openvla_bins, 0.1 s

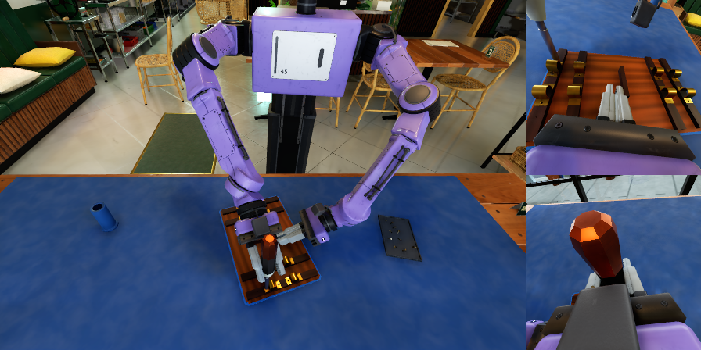R 16 209 520, 29 92 -27, -94 22 -27, 35. L 57 183 696, -88 43 19, -17 -67 72, 5. Base. Camera 634, 2 -74 -68

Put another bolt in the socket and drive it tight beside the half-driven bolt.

128 129 128 128 128 128 71 128 128 128 128 128 128 20 128 128 128
